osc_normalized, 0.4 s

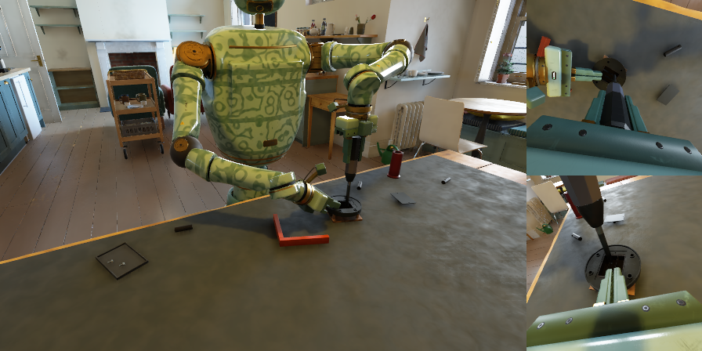R 485 37 805, 3 87 -49, 100 -3 0, 2. L 481 89 943, 0 0 -100, 3 100 0, 32. Base. Camera 1074 -507 1252, -81 42 -41, 46 89 -1

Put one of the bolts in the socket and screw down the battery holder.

[0.000, 0.000, 0.000, 0.000, 0.000, 0.000, 0.89, 0.004, 0.004, -0.019, 0.000, 0.000, 0.000, 1.00, 0.000, 0.000, 0.000]
